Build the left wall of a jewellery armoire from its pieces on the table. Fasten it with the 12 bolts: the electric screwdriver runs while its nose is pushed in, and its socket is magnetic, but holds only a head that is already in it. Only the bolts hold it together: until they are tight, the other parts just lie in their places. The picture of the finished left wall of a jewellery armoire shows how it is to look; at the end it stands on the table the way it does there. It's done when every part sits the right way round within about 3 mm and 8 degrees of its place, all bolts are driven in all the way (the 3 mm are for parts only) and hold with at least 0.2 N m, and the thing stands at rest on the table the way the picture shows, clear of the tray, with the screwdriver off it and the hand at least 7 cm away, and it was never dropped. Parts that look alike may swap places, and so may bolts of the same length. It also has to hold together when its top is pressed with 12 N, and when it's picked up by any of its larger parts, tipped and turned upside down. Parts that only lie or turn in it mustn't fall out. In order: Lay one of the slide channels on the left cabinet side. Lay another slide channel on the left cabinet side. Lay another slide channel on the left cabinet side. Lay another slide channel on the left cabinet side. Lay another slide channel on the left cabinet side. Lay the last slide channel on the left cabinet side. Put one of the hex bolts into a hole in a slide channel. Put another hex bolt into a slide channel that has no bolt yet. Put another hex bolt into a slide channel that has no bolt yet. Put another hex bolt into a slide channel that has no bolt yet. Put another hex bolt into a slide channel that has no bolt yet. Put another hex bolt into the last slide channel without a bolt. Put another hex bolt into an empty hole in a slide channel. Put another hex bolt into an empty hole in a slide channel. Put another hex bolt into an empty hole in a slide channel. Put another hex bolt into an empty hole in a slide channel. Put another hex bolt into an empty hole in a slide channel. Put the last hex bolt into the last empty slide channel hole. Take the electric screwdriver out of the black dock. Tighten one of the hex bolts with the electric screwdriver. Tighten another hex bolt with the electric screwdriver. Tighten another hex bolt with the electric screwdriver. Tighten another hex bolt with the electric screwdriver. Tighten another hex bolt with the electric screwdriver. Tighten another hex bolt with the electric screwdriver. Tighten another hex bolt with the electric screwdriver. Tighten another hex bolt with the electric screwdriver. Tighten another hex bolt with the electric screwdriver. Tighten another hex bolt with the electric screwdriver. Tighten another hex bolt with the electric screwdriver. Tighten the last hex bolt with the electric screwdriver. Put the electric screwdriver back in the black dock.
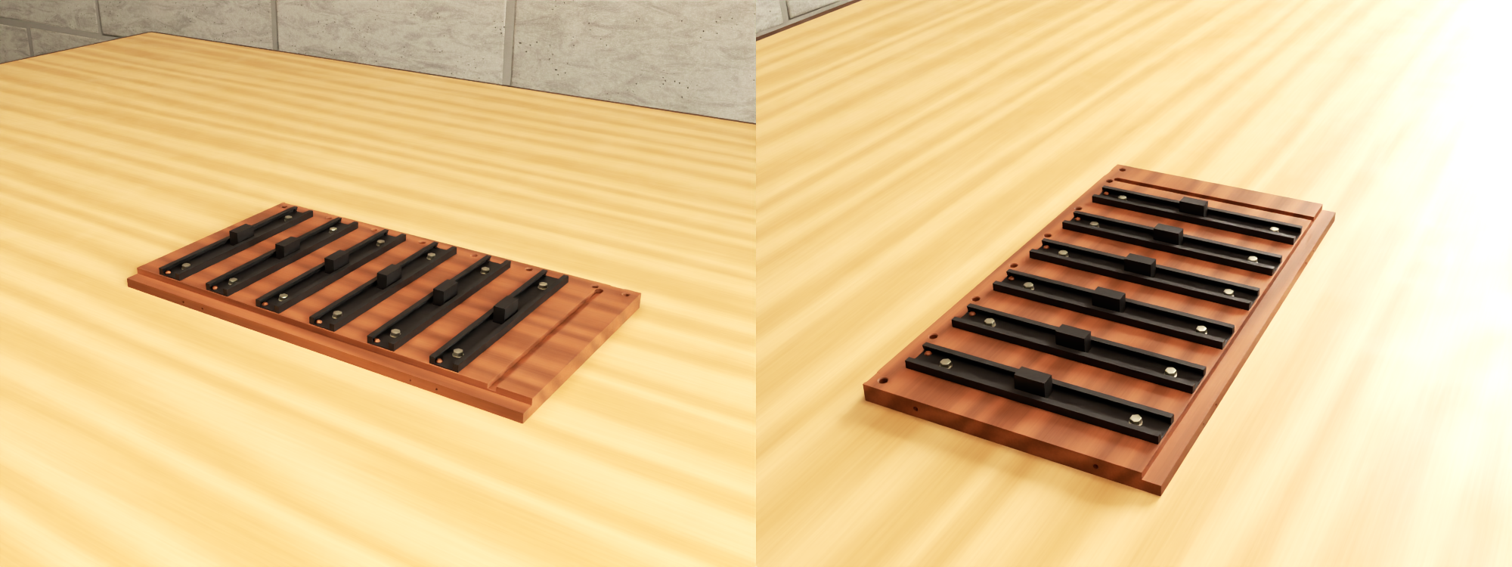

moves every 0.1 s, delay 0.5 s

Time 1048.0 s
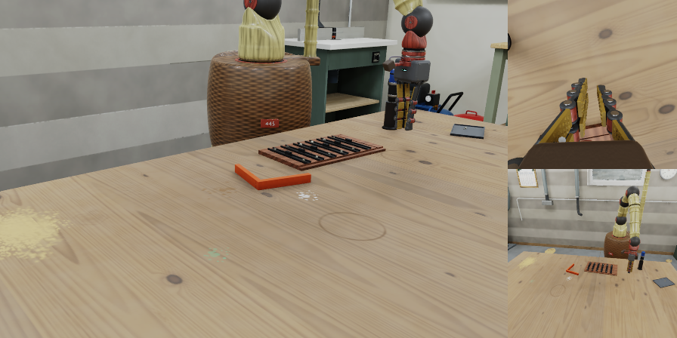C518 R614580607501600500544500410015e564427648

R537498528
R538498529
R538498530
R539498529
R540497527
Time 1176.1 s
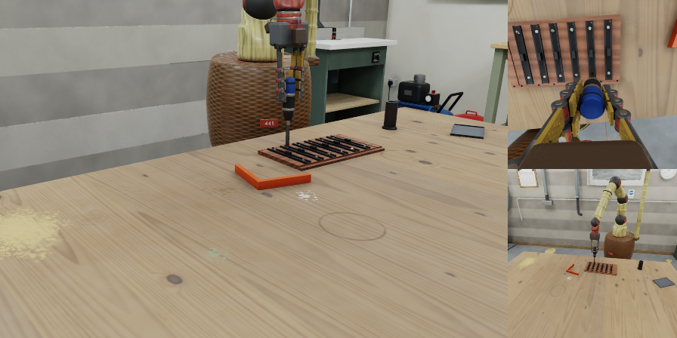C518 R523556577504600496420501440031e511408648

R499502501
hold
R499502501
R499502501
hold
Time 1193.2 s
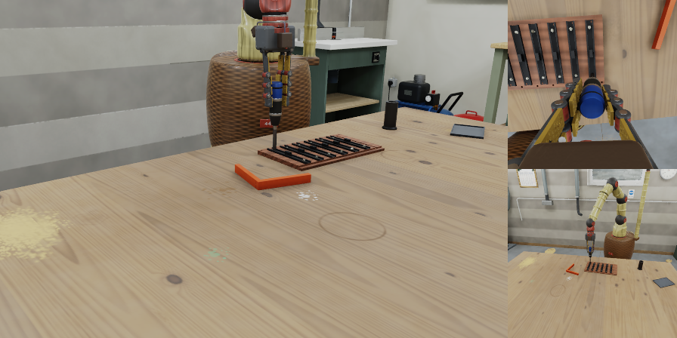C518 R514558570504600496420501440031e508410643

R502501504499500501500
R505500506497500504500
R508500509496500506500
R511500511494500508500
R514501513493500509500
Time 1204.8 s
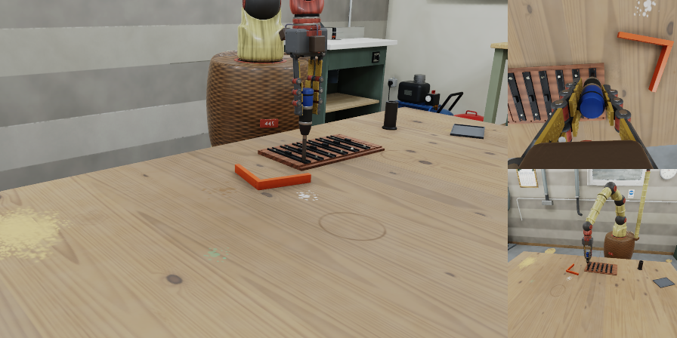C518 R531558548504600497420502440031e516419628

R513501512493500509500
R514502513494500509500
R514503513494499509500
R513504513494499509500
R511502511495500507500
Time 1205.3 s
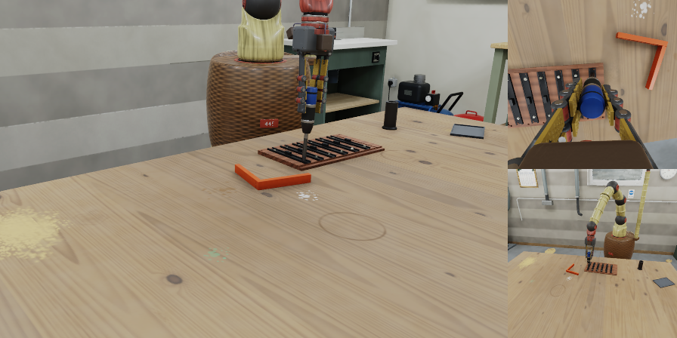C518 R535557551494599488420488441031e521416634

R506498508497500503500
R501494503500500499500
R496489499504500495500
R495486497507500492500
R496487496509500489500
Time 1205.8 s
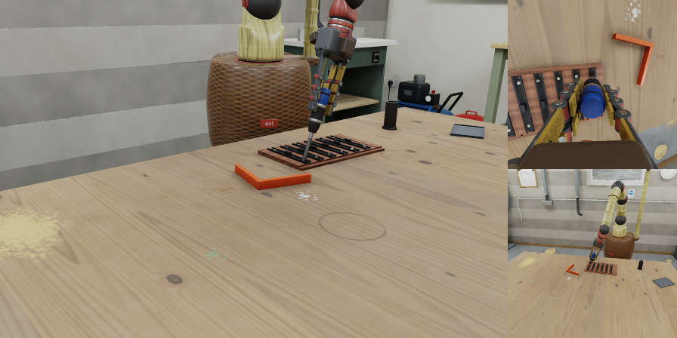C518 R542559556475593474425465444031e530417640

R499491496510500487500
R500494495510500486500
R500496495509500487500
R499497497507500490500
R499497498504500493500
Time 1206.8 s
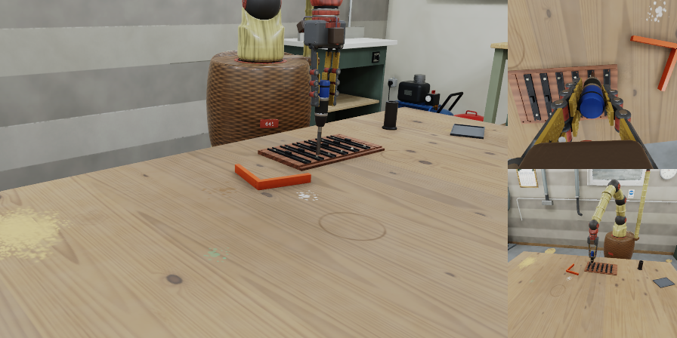C518 R542554553504600496420501440031e520415633

hold
hold
hold
hold
hold
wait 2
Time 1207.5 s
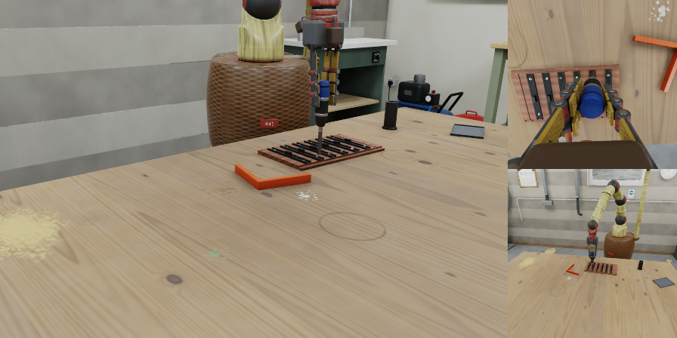C518 R542554553504600497420501440031e520415633

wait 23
R498499502
R497501504
R496502505
R496502505
R497502504
R499501502
R499502501
R499503500
R499503501
R499503501
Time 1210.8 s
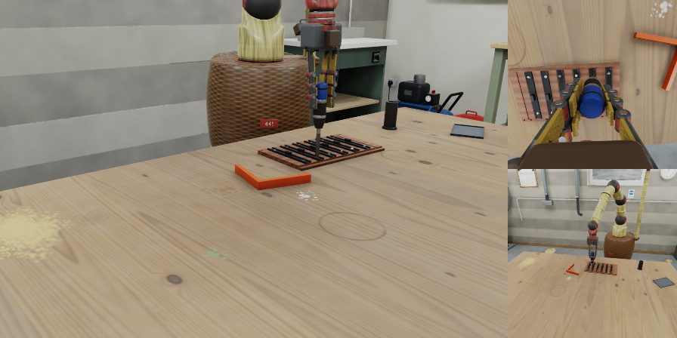C518 R540555555504600497420501440031e520415633

hold
R500503502
R500504502
R500504501500500498500
hold
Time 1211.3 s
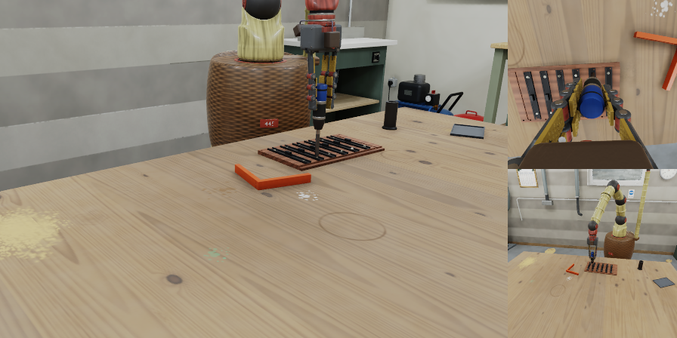C518 R540556554504600496420501440031e520416633

R498504503
hold
hold
R498504502
hold
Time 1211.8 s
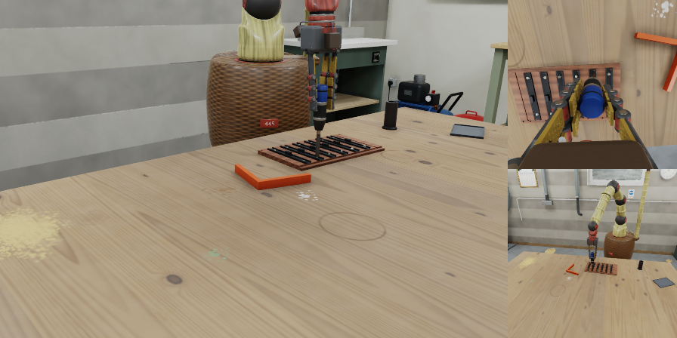C518 R540556554504600496420501440031e520416632

hold
R498505502
hold
hold
hold
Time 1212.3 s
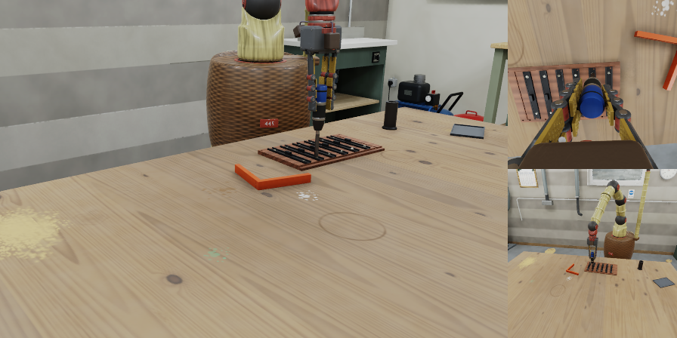C518 R541557555504600497420502440031e520416632

hold
hold
R499506502
hold
hold
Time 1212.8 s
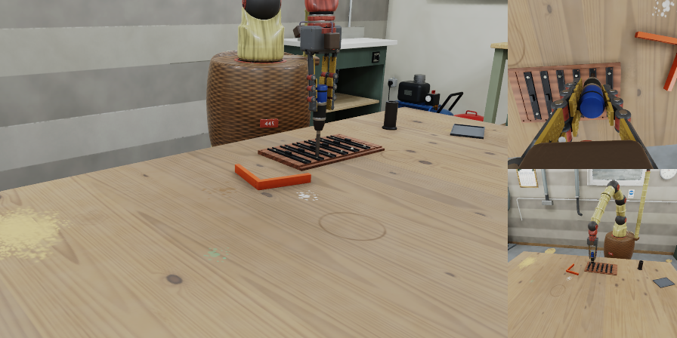C518 R540557554504600496420501440031e520416632

hold
R497507503
hold
R500507503
hold
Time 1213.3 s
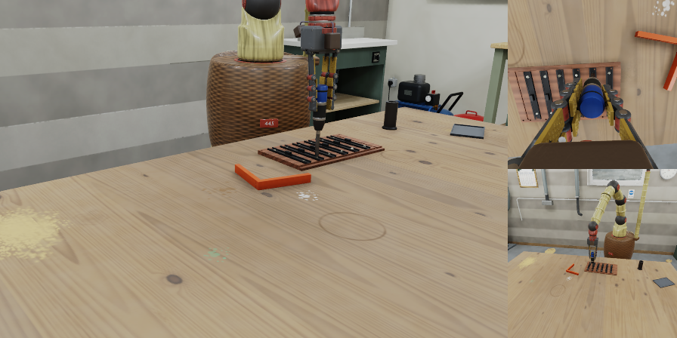C518 R541557554505600497420502440031e520416632

hold
hold
R500508502
hold
hold
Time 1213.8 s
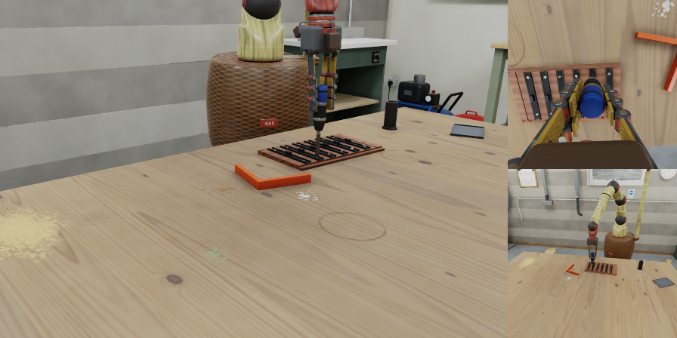C518 R540557554504600496420500440031e520416632

hold
hold
hold
hold
hold
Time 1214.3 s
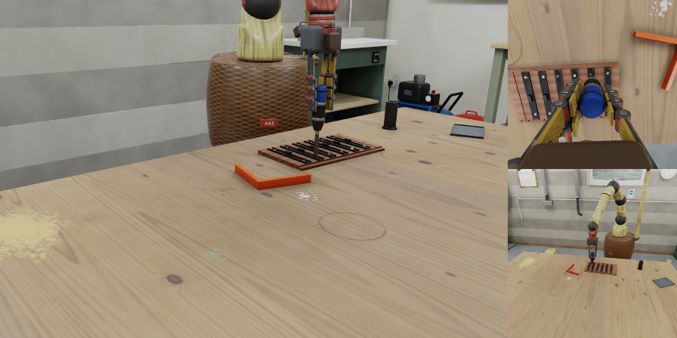C518 R540557555503600497420501440031e521417632

R498506502
R498505505
R499502504
R499499502
R498496503
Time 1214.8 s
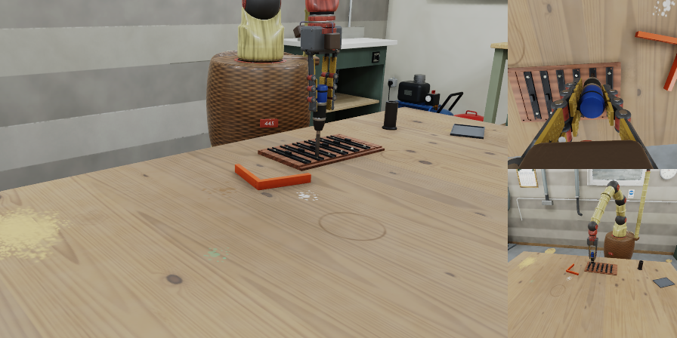C518 R541557554504600496420501440031e520417632

R498495504
R499494501
R501493498
R502493497
R502494497
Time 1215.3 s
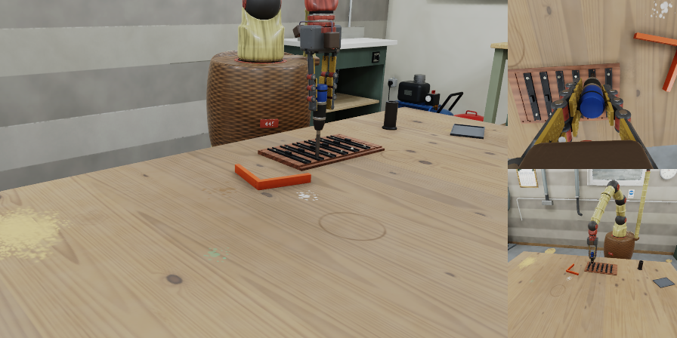C518 R540556555504600496420501440031e520416633

R502495498
hold
R499498500
hold
hold
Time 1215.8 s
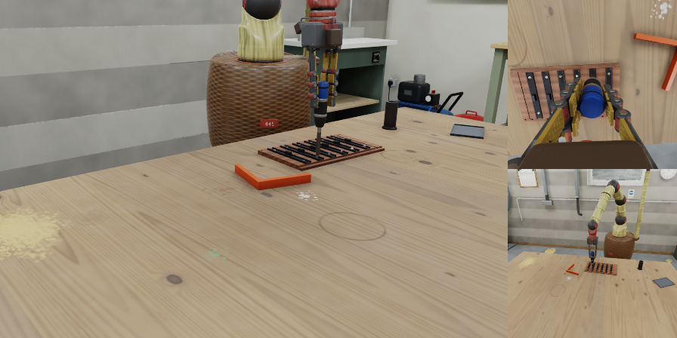C518 R541554553504600497420502440031e520415633

hold
hold
hold
hold
hold
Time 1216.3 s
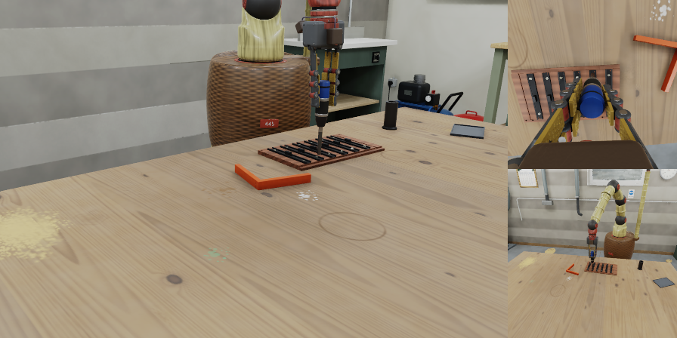C518 R542554553504600497420502440031e520416633

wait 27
R498499503
R496501505499500499500
R495502506
R496502506499500500500
R497502503
R499501501
R499501500
R499501501
hold
R499500501
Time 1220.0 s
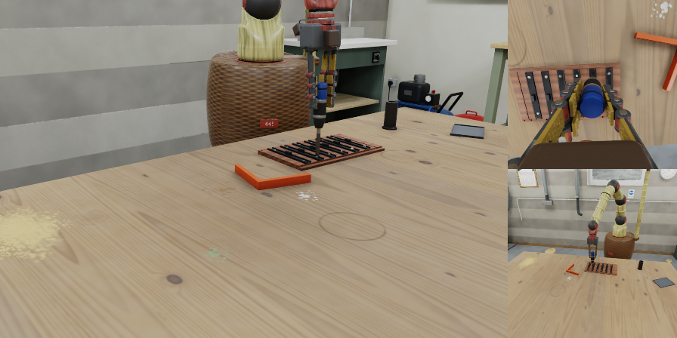C518 R540556555505600496420501440031e520415634

R499501501
R499501501
R499502501
hold
R499502501
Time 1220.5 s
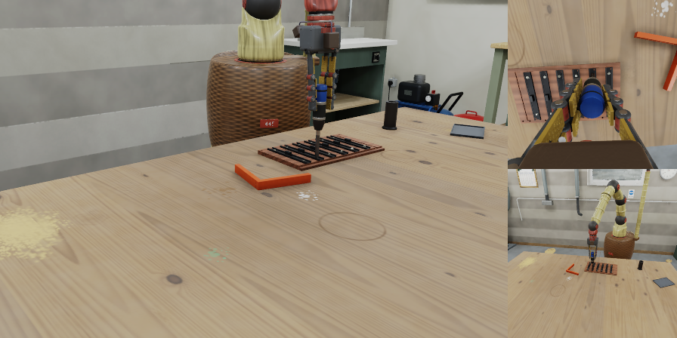C518 R540556555505600496420501440031e520416633

hold
R499502502
hold
R499502502
hold
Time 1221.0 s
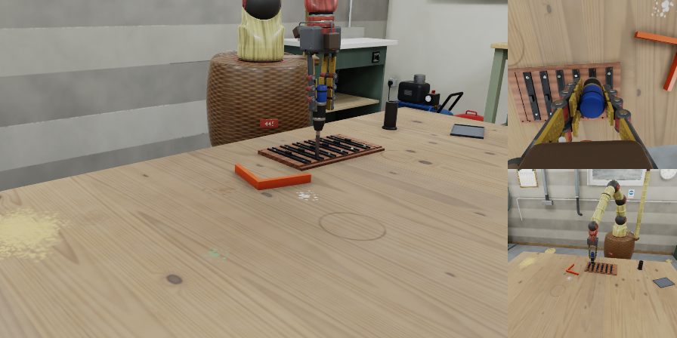C518 R540557555504600496420501440031e520416633

R499502501
R499502501
hold
hold
R499502502
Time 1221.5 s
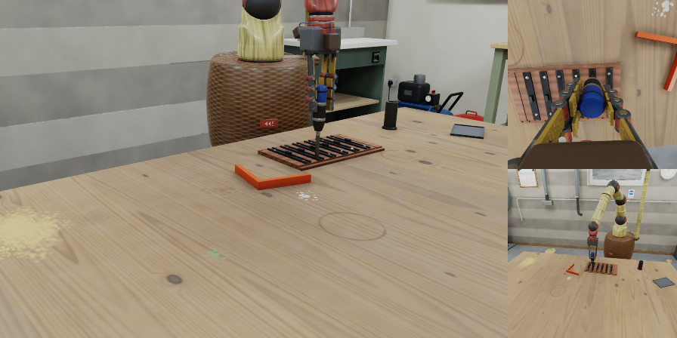C518 R540557555504600496420501440031e520416633

hold
R499502501
hold
hold
hold
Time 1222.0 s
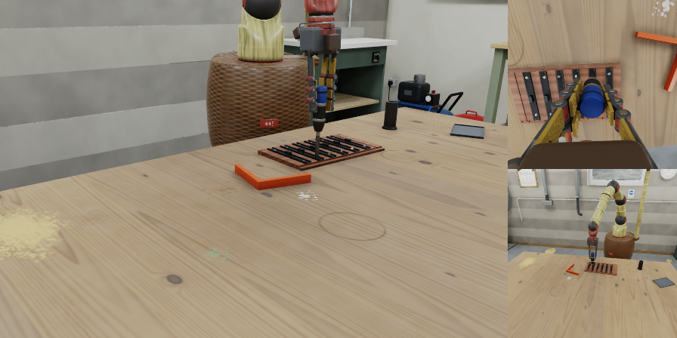C518 R540557555504600496420501440031e520416632

hold
R498502502
hold
hold
R499503501
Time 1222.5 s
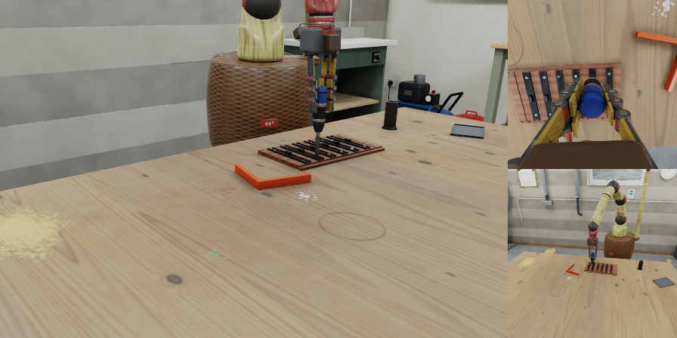C518 R540558555504600496420501439031e520416632

hold
hold
hold
hold
hold
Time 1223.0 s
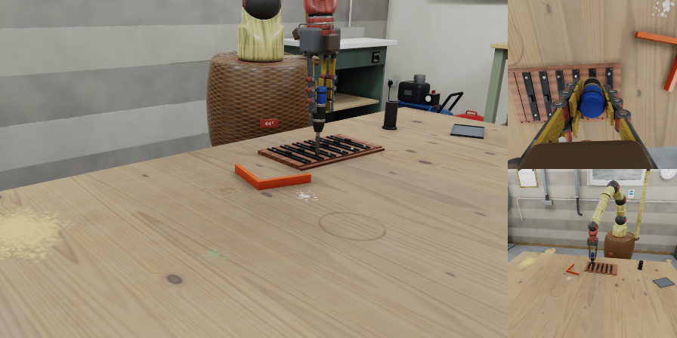C518 R540558555505600496420501440031e520417632

hold
hold
hold
hold
hold
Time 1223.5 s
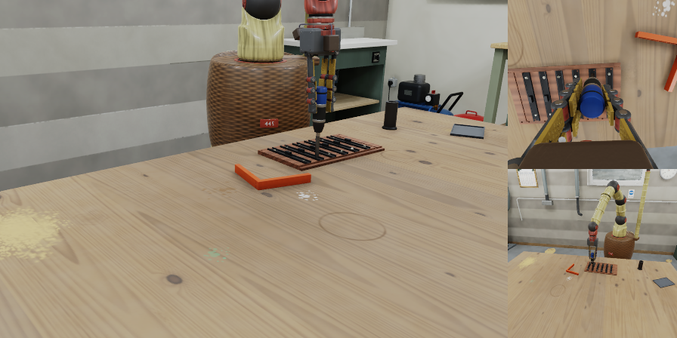C518 R540558555505600496420501440031e520417632

R499502502
R500501503498500501500
R503500505497500503500
R506499507496500505500
R509499509495500507500
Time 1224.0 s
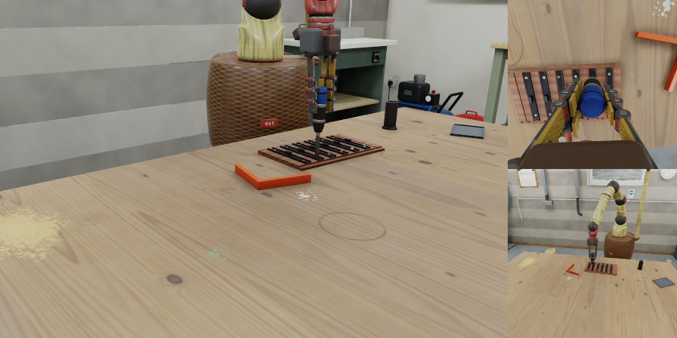C518 R540558555505600496420501440031e520417632

R512500512494500508500
R514501513493500509500
R514502513493500509500
R513503513493500508500
R511502512494500507500
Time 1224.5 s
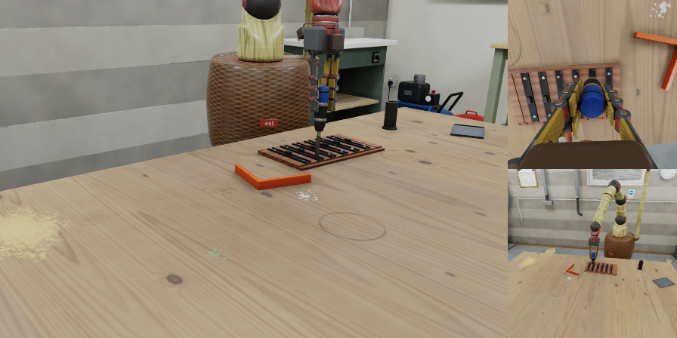C518 R543557556498600491420493440031e524415636

R508500509496500505500
R504496505499500502500
R499492501502500498500
R496488498505500494500
R495486497507500491500
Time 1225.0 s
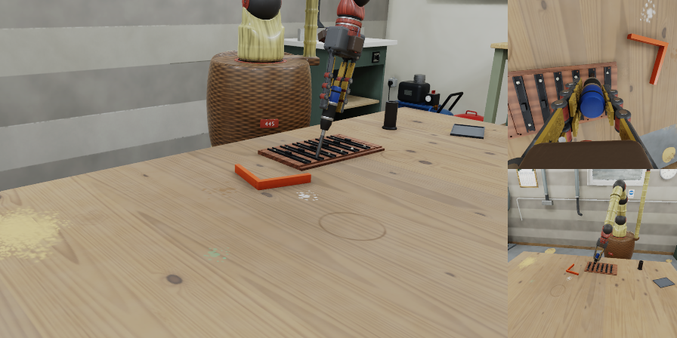C518 R550558562479595475424468443031e533416643

R497487496509500488500
R499492496510500487500
R499495495510500487500
R499497496508500488500
R499498497506500491500
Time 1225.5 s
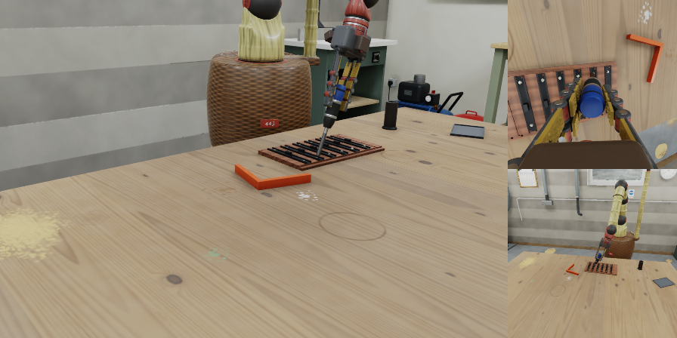C518 R551556563480595477424470442031e531413644

R499497499504500494500
hold
hold
R499498501
hold
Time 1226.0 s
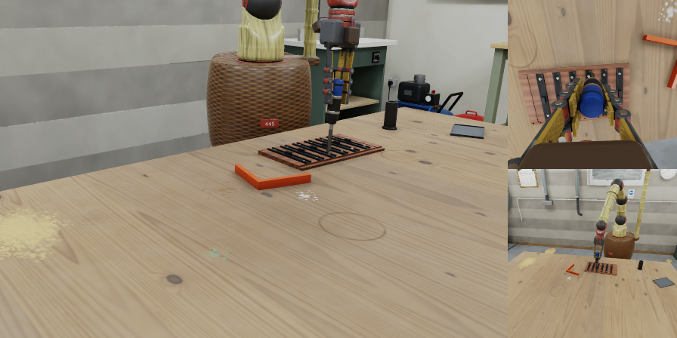C518 R550554560502600493420497440031e524413638

hold
hold
hold
hold
hold
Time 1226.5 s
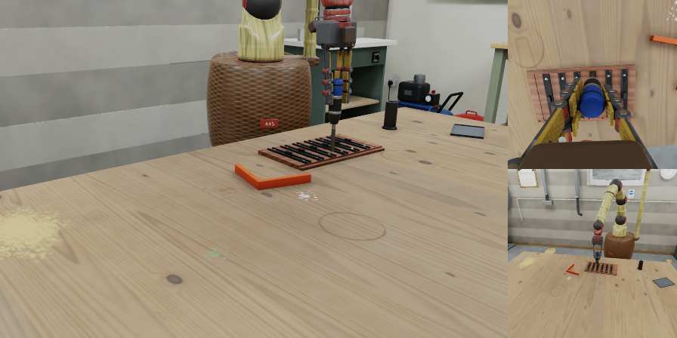C518 R551554560505600496420501440031e524413637

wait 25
R498499502
R497500504
R496501506
R496501506
R497501505
R498501503
R499501501
R499501501
R499502501
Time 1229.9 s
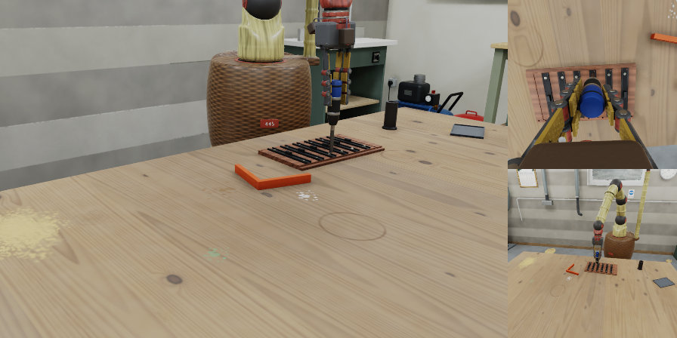C518 R550555561505600496420501440031e523413638

R499503501
hold
R498503502
hold
R498503502500500500500
